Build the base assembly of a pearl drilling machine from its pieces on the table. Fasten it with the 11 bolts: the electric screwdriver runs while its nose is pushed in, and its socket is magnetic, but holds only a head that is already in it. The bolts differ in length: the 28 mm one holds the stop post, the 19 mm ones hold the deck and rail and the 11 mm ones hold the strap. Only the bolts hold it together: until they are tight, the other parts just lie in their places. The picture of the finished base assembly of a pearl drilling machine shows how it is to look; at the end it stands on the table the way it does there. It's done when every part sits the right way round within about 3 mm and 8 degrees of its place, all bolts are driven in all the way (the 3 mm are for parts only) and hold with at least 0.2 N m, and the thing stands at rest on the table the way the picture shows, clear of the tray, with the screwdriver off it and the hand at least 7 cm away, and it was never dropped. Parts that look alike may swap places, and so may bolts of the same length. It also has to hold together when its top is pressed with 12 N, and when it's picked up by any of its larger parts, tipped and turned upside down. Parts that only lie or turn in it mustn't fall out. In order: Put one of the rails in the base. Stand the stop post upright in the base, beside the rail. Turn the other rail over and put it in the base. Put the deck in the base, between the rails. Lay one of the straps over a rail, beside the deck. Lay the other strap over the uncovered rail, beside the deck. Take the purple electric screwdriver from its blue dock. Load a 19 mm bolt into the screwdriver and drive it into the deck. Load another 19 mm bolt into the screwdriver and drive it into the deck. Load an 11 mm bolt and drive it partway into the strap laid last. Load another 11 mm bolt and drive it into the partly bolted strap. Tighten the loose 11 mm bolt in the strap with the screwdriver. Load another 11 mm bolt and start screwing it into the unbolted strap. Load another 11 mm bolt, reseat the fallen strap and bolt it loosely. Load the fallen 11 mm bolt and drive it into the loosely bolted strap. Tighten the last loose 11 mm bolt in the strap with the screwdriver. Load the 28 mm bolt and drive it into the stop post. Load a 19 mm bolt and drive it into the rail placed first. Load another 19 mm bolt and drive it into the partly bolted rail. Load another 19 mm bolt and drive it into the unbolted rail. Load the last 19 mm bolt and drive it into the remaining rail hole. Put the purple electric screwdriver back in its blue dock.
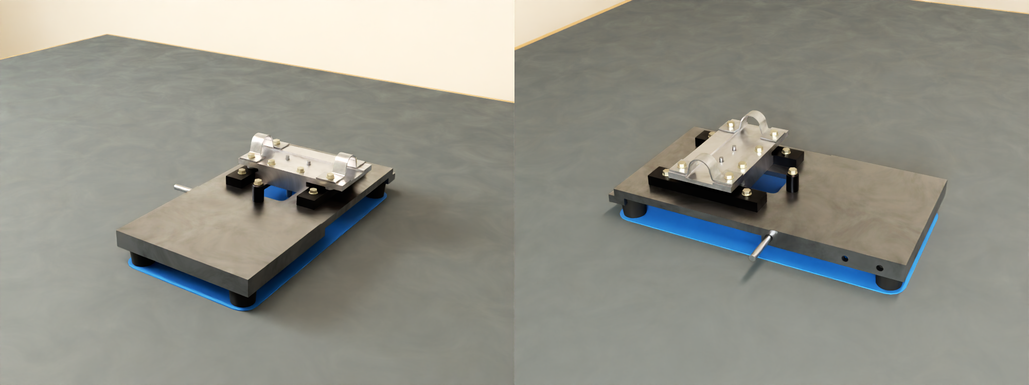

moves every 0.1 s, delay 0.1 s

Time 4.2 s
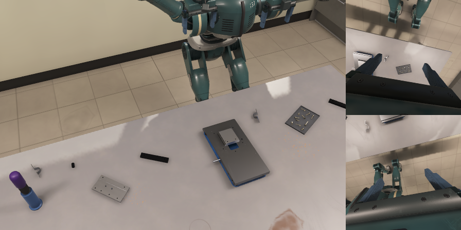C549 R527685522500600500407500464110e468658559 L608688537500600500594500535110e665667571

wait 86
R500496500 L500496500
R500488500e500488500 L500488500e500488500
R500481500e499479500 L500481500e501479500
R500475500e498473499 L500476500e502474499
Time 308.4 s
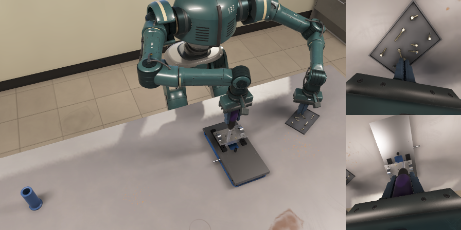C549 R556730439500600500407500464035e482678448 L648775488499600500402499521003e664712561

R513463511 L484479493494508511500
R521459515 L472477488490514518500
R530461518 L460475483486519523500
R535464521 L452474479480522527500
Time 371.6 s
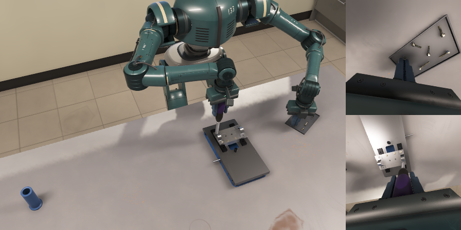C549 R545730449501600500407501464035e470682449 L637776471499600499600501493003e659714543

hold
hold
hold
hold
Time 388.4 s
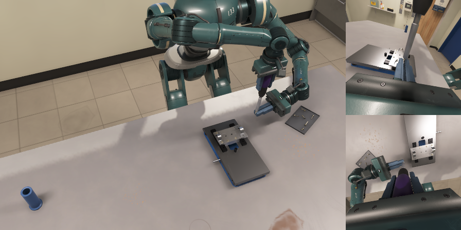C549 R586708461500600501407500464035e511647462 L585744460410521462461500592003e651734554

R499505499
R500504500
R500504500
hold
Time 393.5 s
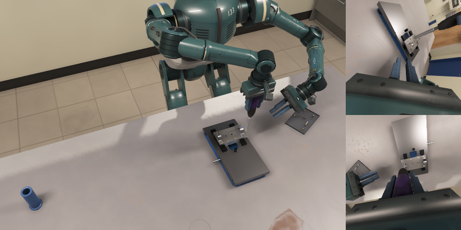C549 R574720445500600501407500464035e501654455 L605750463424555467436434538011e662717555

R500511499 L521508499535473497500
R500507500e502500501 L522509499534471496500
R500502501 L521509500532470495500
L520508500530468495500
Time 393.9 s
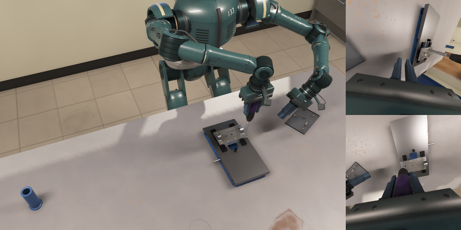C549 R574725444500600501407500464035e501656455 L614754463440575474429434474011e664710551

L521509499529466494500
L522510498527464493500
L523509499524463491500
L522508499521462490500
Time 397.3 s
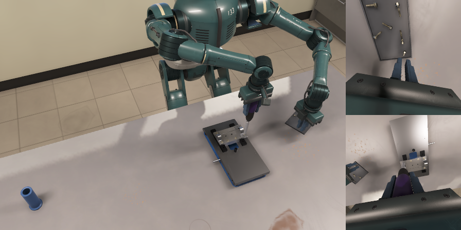C549 R574725445500600501407501464035e501655455 L640770461499600500545501411011e660705533

R499503501
R500502500
R500501500
R500501501
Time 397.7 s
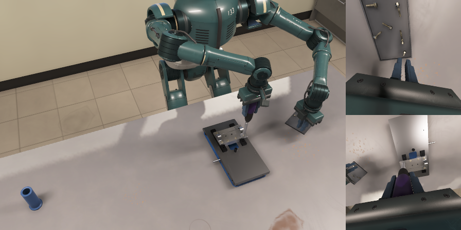C549 R573727445500600501407500464035e500656454 L640770461499600500545501411011e660705533

R500501501
R500503500
R500504500
R500505500
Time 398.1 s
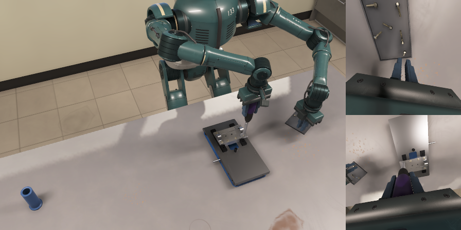C549 R573727445500600500407500464035e500656454 L640770461499600500545500411011e660705533

hold
hold
R499504500
hold
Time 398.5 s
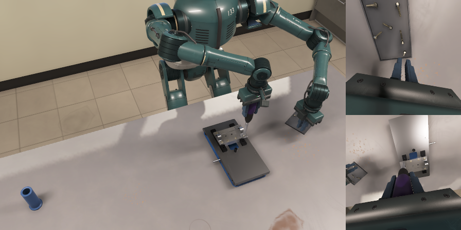C549 R573727445501600500407501464035e500656454 L640770461499600500545501411011e660705533

hold
hold
hold
hold
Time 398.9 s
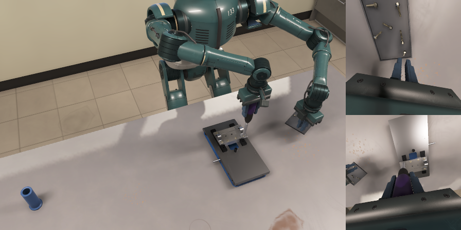C549 R573727445501600500407500464035e500656454 L640770461499600500545501411011e660705533

hold
R499503502
R500503503
hold
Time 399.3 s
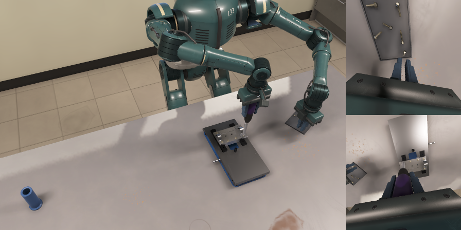C549 R573727445500600500407500464035e500656454 L640770461499600500545501411011e660705533

R501504501
hold
R499503498
R497503498
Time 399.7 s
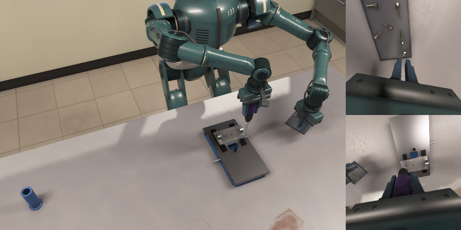C549 R574727445501600501407501464035e500656454 L640770461499600500545501411011e660705533

hold
R497504500
R497504501
R497503501
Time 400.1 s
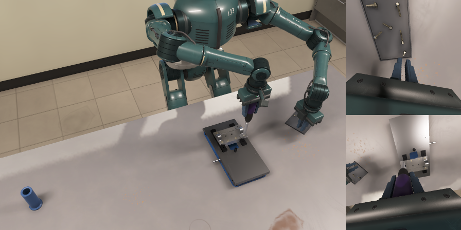C549 R573727445502600500407502464035e500656454 L640770461499600500545501411011e660705533

R498503502
hold
R499504501
R499504500
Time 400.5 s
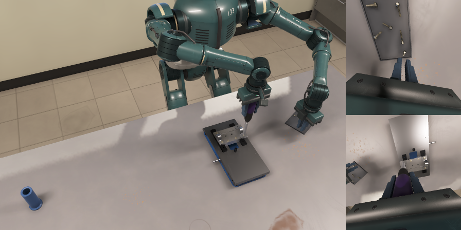C549 R573727445501600500407501464035e500656454 L640770461499600500545501411011e660705533

hold
hold
hold
hold
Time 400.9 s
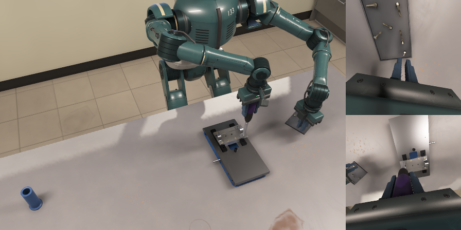C549 R573727445501600500407501464035e500656454 L640770461499600500545501411011e660705533

hold
hold
hold
R498504500
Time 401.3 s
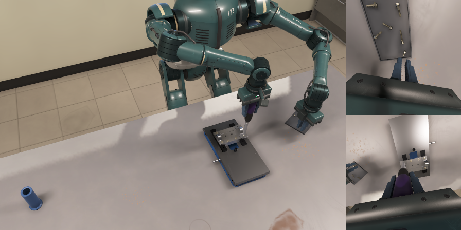C549 R573727445501600500407501464035e500656454 L640770461499600500545501411011e660705533

hold
hold
R500504501
R500504500
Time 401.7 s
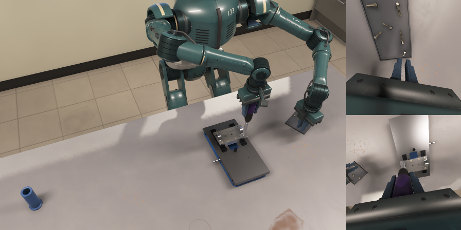C549 R573727445501600500407501464035e500656454 L640770461499600500545501411011e660705533

R499503499
R497503499
R496504499
hold
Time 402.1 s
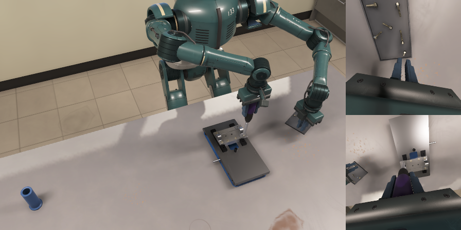C549 R573727445502600500407502464035e500656454 L640770461499600500545501411011e660705533

R496504500
R496504501
R497504502
R499503502
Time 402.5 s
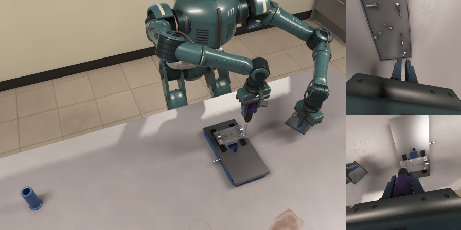C549 R573727445502600500407502464035e499656454 L640770461499600500545501411011e660705533

R500503502
hold
R498503499
hold
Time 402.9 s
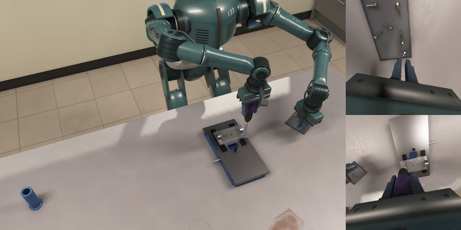C549 R573727446501600500407501464035e500656454 L640770461499600500545501411011e660705533

hold
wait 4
R499503500
R499502500
R500500500
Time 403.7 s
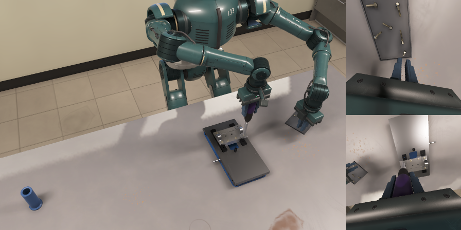C549 R573727445501600500407501464035e500656454 L640770461499600500545501411011e660705533

R500499500
R500499500
R500498500
hold
R501498500
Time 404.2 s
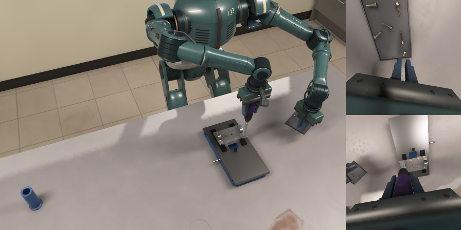C549 R573727445500600501407500464035e500656454 L640770461499600500545501411011e660705533

hold
R500498500
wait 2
R500497500
R500494500
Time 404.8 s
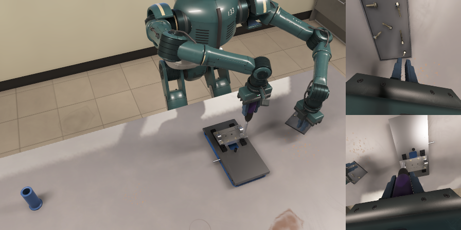C549 R573726445500600501407500464035e500656454 L640770461499600500545501411011e660705533

R501493498
R501495496
R501497497
hold
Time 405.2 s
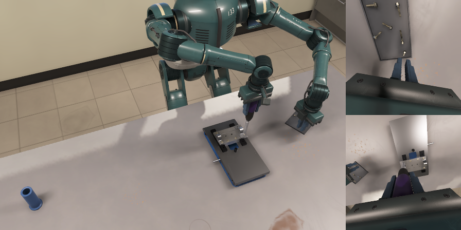C549 R573724444500600501407500464035e500655454 L640770461499600500545501411011e660705533

R501499500
hold
hold
hold
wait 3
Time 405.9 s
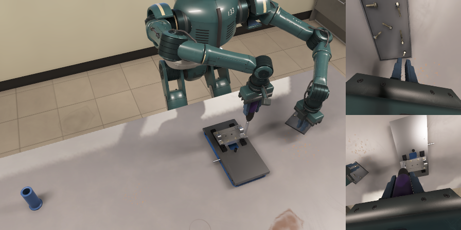C549 R574724444500600501407500464035e501656454 L640770461499600500545501411011e660705533

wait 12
R499501502
R497503503
R497504503
R499504501
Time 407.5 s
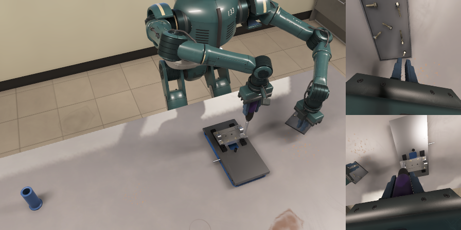C549 R573725445500600501407501464035e500656454 L640770461499600500545501411011e660705533

R500503500
R501502500
R500501500
R500501499
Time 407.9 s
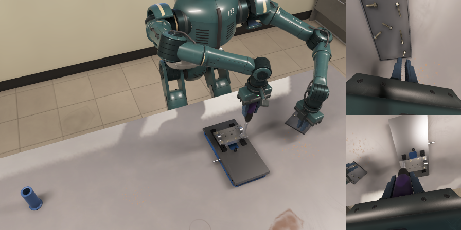C549 R573727445500600501407501464035e500656454 L640770461499600500545501411011e660705533

R500501500
R500502500
R500503500
R500505500
